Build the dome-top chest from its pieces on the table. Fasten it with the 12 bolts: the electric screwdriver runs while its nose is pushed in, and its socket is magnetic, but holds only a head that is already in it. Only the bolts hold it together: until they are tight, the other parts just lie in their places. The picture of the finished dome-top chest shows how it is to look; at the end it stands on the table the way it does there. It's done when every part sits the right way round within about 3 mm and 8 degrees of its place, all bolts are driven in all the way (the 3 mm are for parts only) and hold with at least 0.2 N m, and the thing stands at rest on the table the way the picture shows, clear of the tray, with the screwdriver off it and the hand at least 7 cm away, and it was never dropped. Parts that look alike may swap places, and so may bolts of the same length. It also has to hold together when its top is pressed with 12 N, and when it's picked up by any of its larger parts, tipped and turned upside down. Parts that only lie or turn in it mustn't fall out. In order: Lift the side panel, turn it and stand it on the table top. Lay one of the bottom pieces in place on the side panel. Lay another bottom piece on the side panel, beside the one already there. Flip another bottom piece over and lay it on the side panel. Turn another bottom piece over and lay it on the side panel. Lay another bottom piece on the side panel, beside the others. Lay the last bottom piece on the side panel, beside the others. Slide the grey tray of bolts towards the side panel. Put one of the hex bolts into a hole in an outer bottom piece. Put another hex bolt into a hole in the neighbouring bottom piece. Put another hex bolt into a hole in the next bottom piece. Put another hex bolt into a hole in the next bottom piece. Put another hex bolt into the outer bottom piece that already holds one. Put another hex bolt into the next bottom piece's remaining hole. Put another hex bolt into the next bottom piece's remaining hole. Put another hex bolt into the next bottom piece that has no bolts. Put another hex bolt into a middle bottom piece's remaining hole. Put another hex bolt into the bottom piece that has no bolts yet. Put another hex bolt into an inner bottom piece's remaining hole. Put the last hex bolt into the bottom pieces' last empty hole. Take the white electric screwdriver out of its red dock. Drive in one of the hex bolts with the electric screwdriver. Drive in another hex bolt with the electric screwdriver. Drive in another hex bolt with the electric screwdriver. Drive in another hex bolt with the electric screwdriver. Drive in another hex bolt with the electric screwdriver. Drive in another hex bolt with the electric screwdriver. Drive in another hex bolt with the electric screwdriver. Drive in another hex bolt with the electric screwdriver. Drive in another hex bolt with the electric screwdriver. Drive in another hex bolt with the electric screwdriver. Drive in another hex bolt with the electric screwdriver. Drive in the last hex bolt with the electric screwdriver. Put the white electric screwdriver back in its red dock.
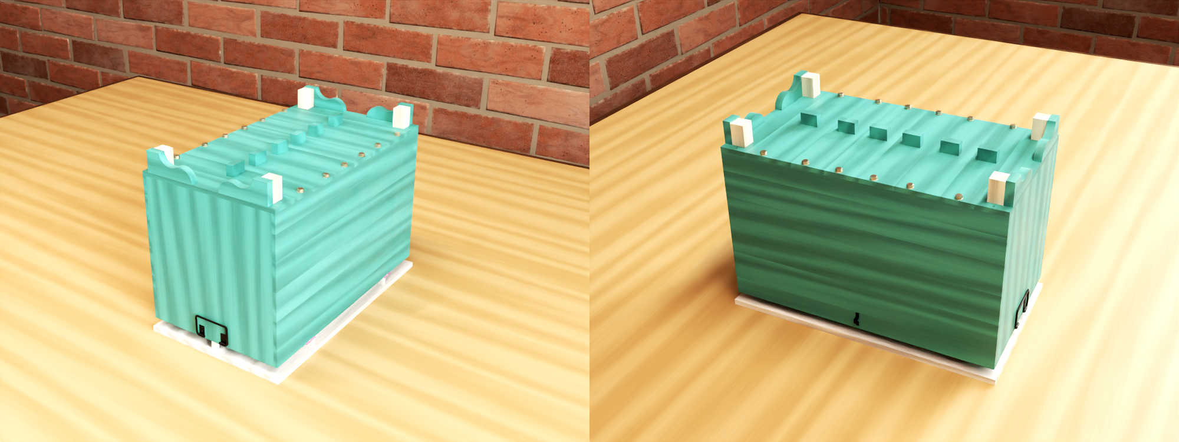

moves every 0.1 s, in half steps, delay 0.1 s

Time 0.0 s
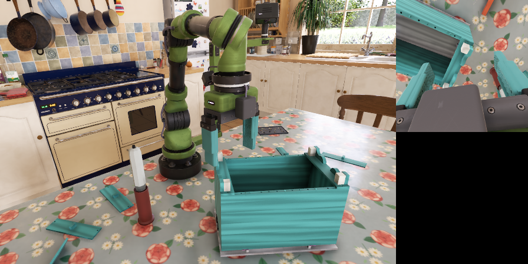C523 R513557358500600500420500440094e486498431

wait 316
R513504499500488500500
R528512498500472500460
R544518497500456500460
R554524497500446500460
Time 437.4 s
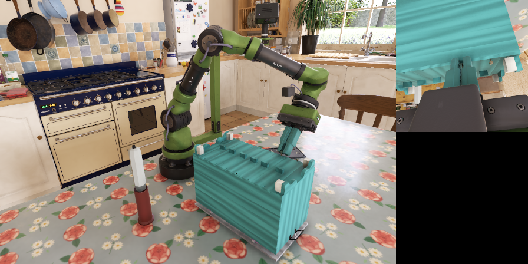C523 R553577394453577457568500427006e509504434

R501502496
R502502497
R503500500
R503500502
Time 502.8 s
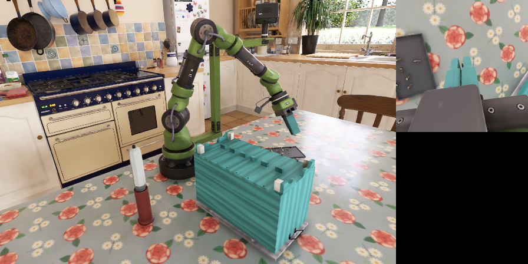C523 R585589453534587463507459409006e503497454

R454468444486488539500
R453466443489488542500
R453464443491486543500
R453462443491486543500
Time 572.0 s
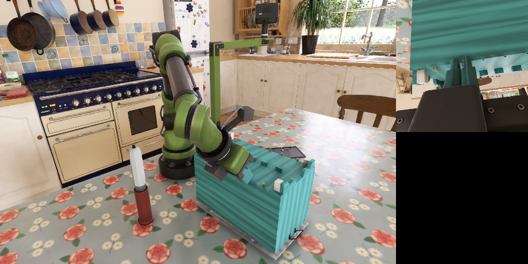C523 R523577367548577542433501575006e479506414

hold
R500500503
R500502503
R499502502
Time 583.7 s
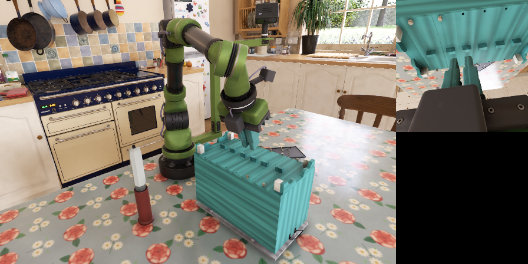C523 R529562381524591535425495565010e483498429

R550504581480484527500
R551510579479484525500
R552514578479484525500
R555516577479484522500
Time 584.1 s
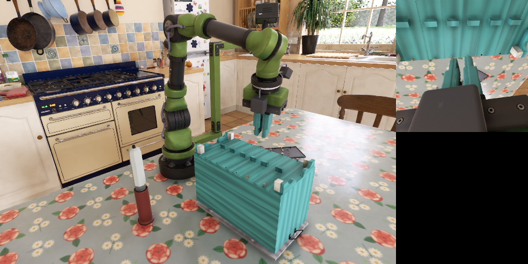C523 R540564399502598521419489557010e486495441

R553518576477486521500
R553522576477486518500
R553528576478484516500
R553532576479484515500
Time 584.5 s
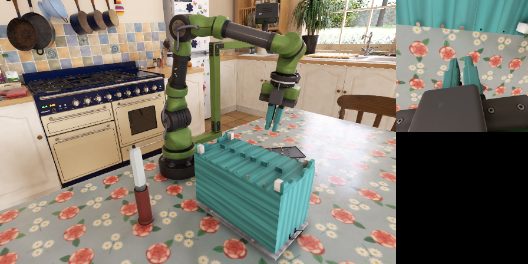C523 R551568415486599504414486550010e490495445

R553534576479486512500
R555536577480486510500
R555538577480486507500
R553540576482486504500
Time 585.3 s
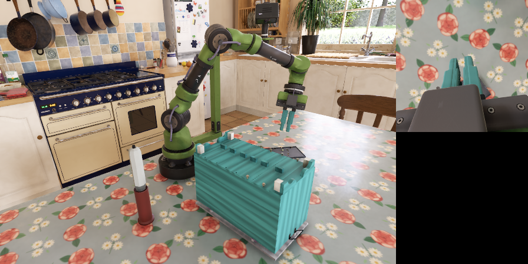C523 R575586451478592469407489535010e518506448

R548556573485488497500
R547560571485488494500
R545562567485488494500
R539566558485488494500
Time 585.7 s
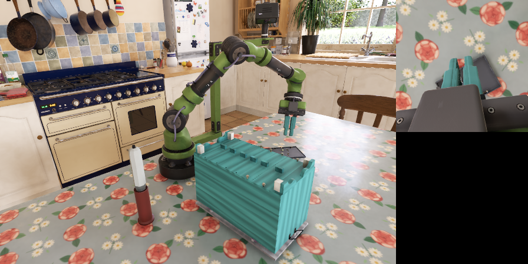C523 R584597465483589458404495528010e529513455

R533570546484490495500e550560537
R518562526485494497500e541554518
R507548508488496499500e529542501
R503526500
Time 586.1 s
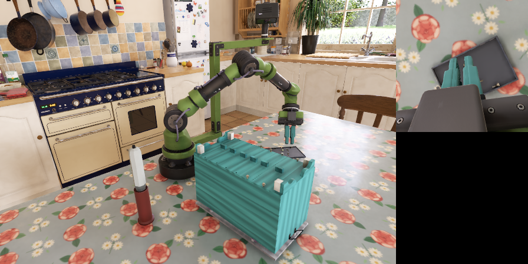C523 R589611473488584447403500523010e539526464

hold
R500500500
hold
hold
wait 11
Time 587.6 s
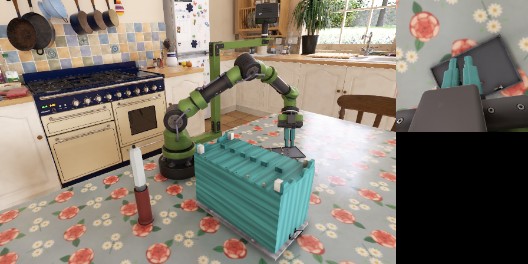C523 R589613473488583446403500522010e541528463

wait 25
R500510500
R498522499
R497528500
R497528500
R500524500
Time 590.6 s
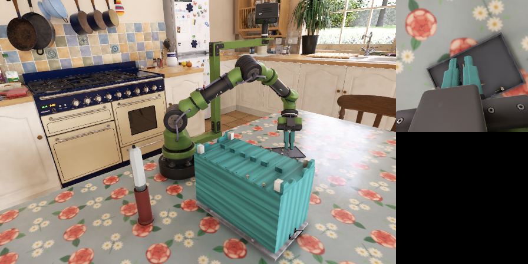C523 R589617473488583446403500522010e542530463

R500516500
R502508501
R502506501
hold
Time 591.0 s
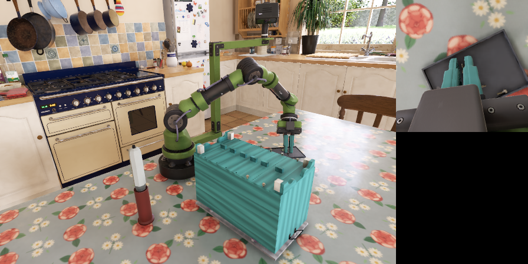C523 R589620473488583446403500522010e543532464

R500504500
R500502500500500500490
hold
R500500500
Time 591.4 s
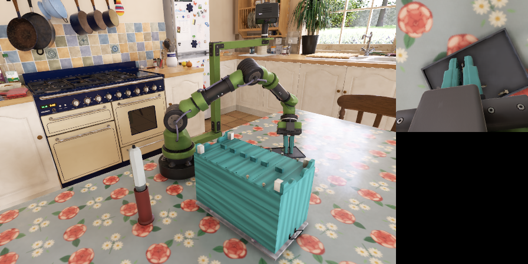C523 R589621473488583446403500522010e543532464

hold
hold
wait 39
R500496500
R500480500
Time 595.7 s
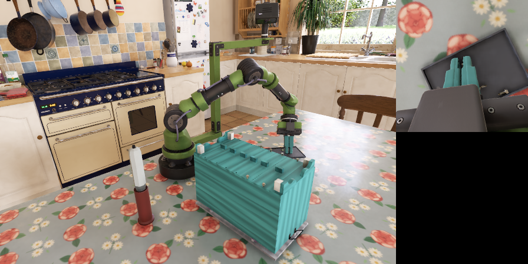C523 R589621473488583446403500522006e543532464

R500458497
R494434491502502501500
R489420482505504504500
R478416466509506504500e461446462
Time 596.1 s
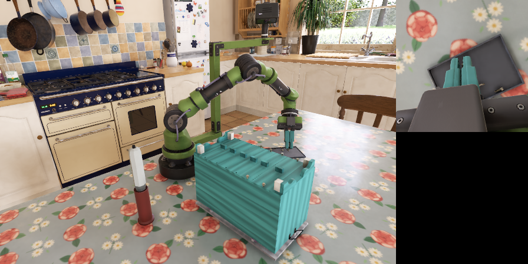C523 R588611472487584447403500523006e538524462

R468422449512508507500
R460430436514512508500
R456438431517512507500
R452444430518512506500
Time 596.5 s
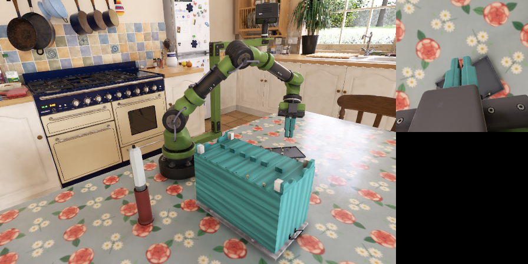C523 R581594460480588456405493529006e527512451

R450448429516514505500
R449452428518514503500
R449454428519514501500
R447456427520514500500
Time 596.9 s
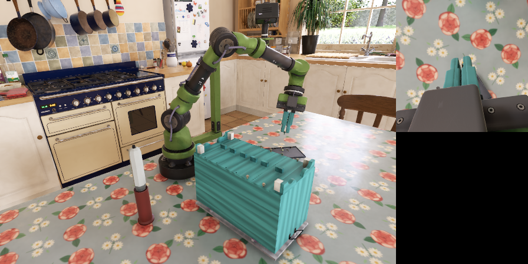C523 R572585447475592469407487536006e516505444

R446458425518514499500
R446462425520514497500
R444464427521516495500
R443466426521516491500
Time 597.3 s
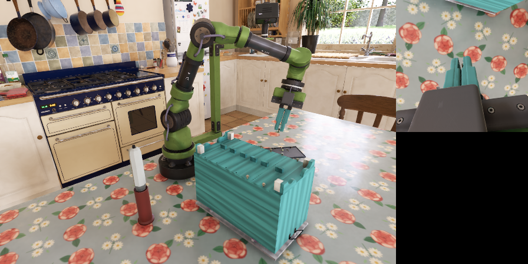C523 R561576431474596485411483542006e501498442

R443468426521516488500
R443470429519514487500
R443474429521514485500
R443480429522516484500
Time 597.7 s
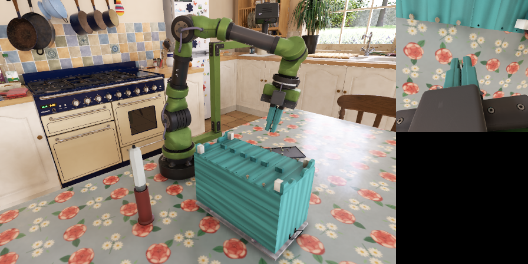C523 R549569415482598503415483550006e490495443

R444484427520516483500
R442486427520516480500
R440490429519516477500
R440494429521516475500
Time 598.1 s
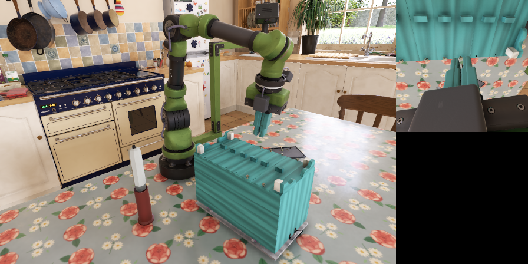C523 R537565399497598520419485557006e485495441

R440498429519516474500e475510457
R439502431517516473500
R436504431517516470500
R440508433519518467500
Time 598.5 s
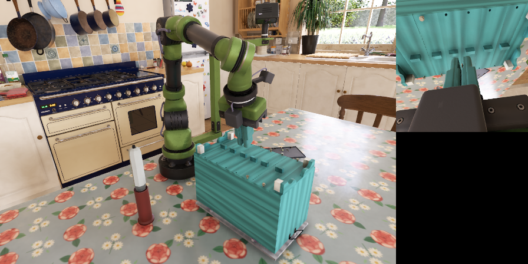C523 R524564383518592533424492565006e480496433

R444516437519518467500
R461532452519516467500
R480546470519512467500
R502544494515506476500
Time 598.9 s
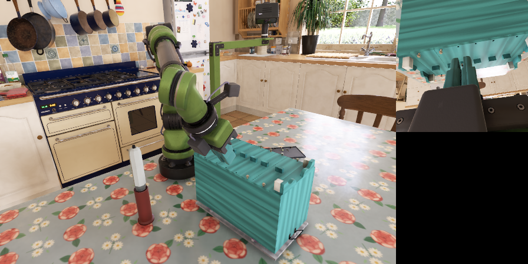C523 R513568370544579542432499573006e473502420

R515536511511502488500
R513520512
hold
hold
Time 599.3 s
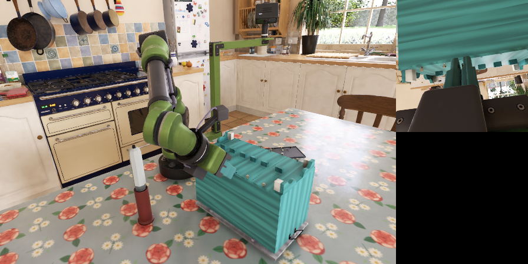C523 R514575371554569548434500575006e471506414

hold
hold
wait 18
R503502502
R515504511
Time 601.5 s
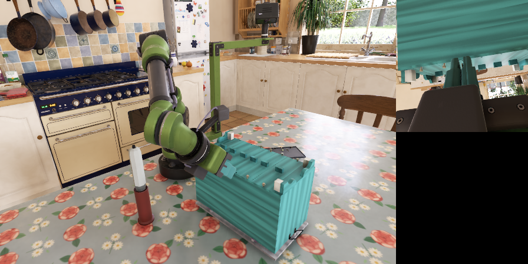C523 R514575371554570547434500575006e471506414

R520506517
R513506512
R506506505
R503506502
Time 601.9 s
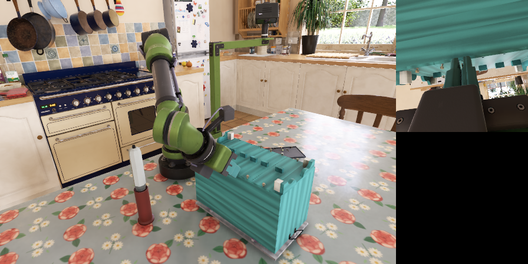C523 R517576373554570547434500575006e472505416

R502506501
hold
R500502500
hold
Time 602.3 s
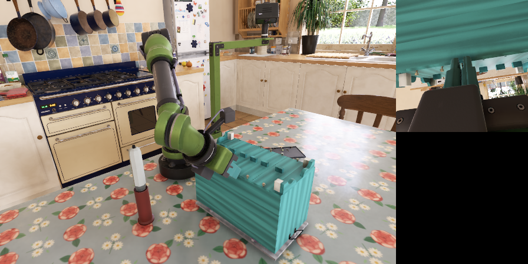C523 R517578373554570547434500575006e473505415

R501500498
R502500501
hold
R499500502
R497500500
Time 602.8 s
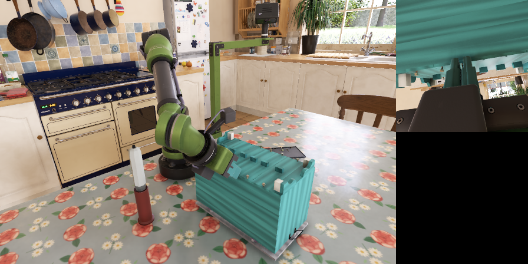C523 R518578374554570547434500575006e473505415

R496500499
R498502499
R502502497
hold
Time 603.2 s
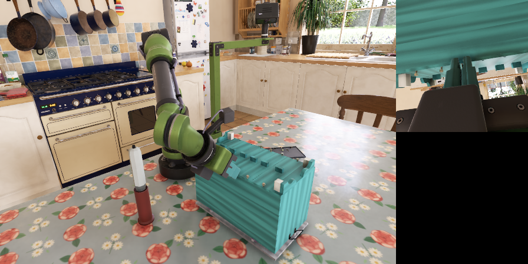C523 R517578373554570547434500575006e472505415

R503502500
R502502501
R500502503
R498502503
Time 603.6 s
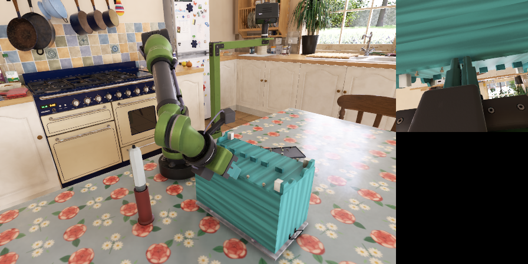C523 R517578373554570548434500575006e473505415

R497502500
hold
R498504499
R500504500
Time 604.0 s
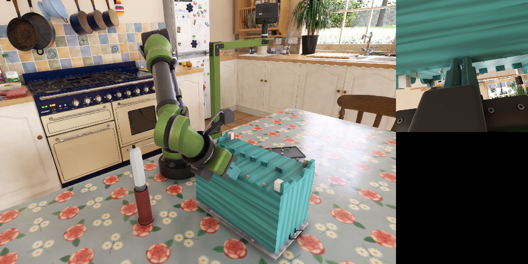C523 R517578374554570547434500575006e472505415

hold
R500500500
hold
hold
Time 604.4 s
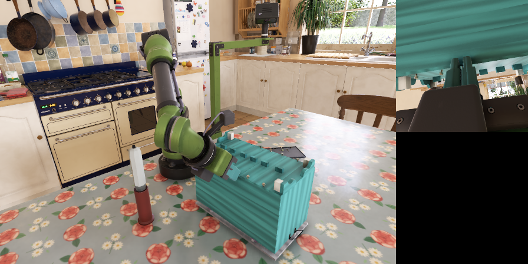C523 R517579374554570547434500575006e472505415

hold
hold
hold
hold
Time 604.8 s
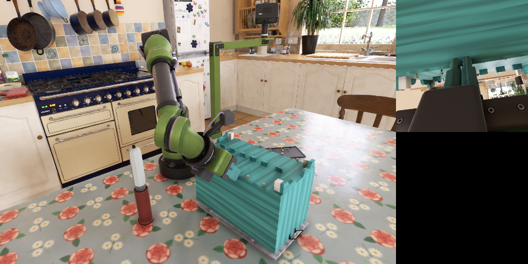C523 R517579374554570547434500575006e473505415

hold
hold
hold
hold
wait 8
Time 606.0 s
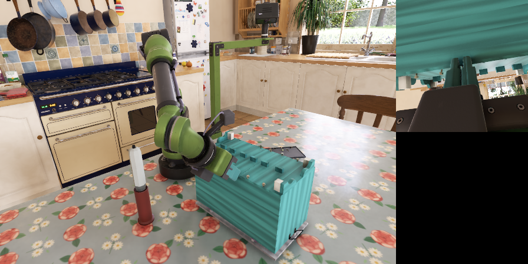C523 R517579374554570547434500575006e472505415

hold
hold
hold
hold
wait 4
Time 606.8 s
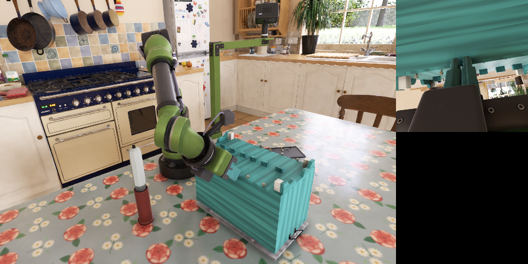C523 R517579374554570547434500575006e472505415

hold
hold
hold
hold
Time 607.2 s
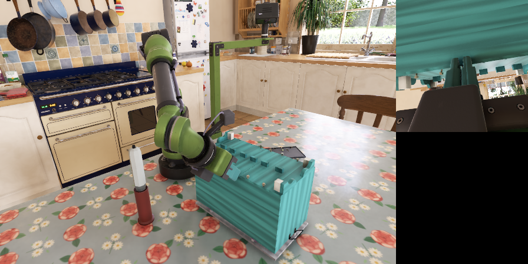C523 R517579374554570547434500575006e472505415

hold
hold
hold
hold
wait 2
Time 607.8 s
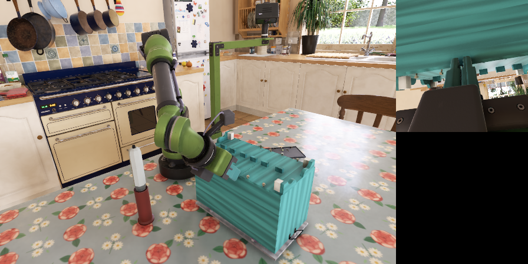C523 R517579374554570547434500575006e472505415

hold
hold
hold
hold
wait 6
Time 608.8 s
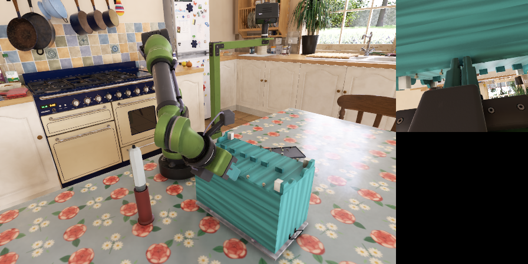C523 R517579374554570547434500575006e472505415

hold
hold
hold
hold
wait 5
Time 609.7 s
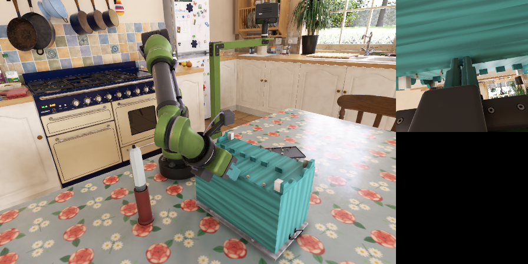C523 R517579374554570547434500575006e472505415

hold
hold
hold
hold
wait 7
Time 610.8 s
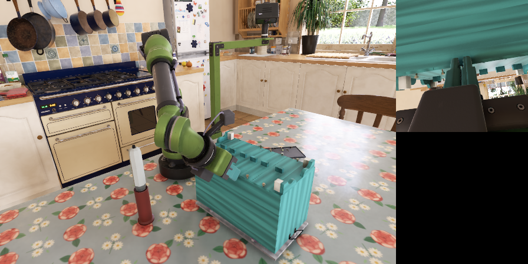C523 R517579374554570547434500575006e472505415

hold
hold
hold
hold
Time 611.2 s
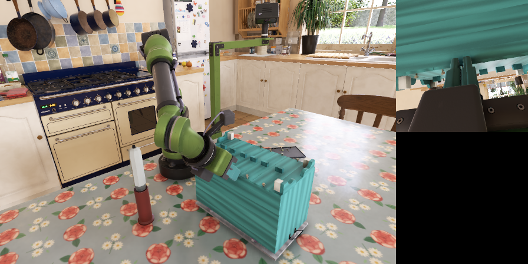C523 R517579374554570547434500575006e472505415

hold
hold
hold
hold
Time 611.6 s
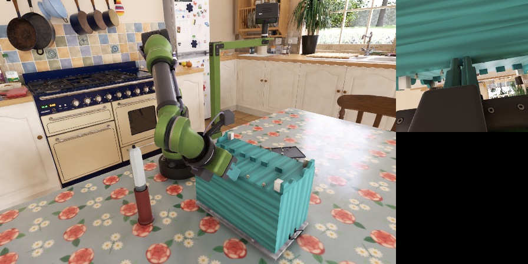C523 R517579374554570547434500575006e472505415

hold
hold
hold
hold
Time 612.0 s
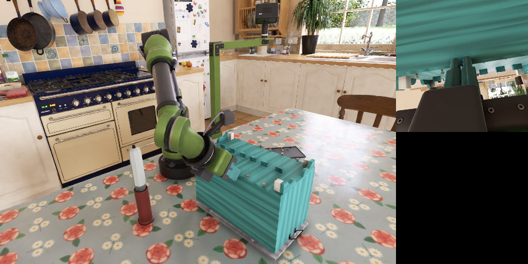C523 R517579374554570547434500575006e472505415

hold
hold
hold
hold
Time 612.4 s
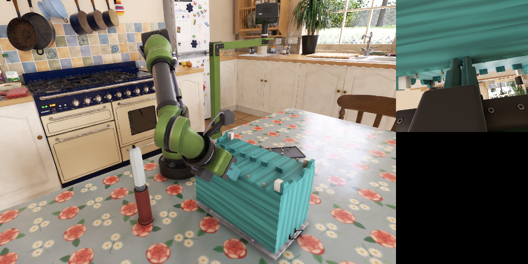C523 R517579374554570547434500575006e472505415

hold
hold
hold
hold
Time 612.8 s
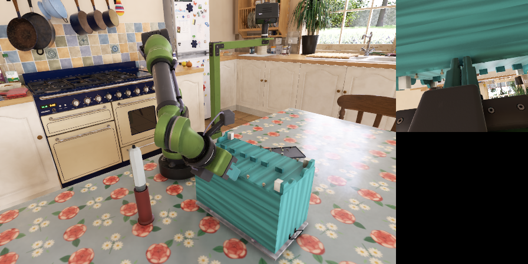C523 R517579374554570547434500575006e472505415

hold
hold
hold
hold
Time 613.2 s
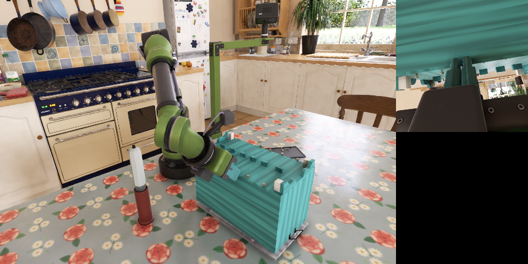C523 R517579374554570547434500575006e472505415

hold
hold
hold
hold
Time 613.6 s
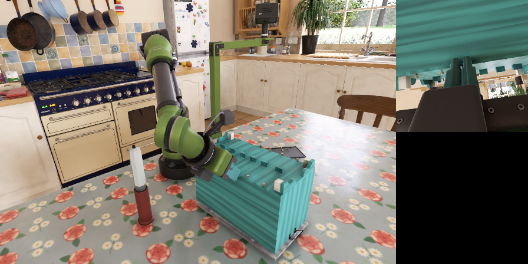C523 R517579374554570547434500575006e472505415

hold
hold
hold
hold
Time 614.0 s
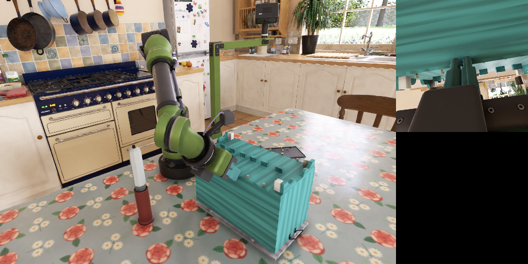C523 R517579374554570547434500575006e472505415

hold
hold
hold
hold
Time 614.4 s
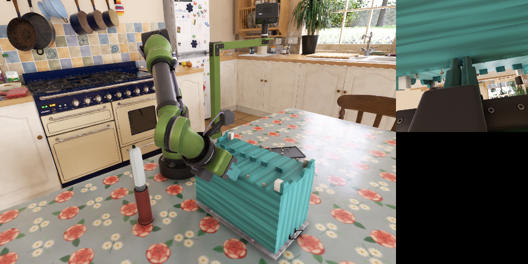C523 R517579374554570547434500575006e472505415

hold
hold
hold
hold
